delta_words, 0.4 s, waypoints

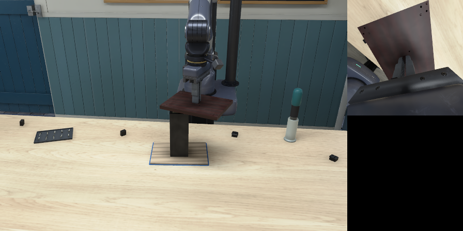R 74 416 1004, 1 100 0, -47 1 -88, 7. Base. Camera 649, 0 43 90, 100 1 0

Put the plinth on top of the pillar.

R left 38 down 3 away 17 ccw 17 close 7 B500500500
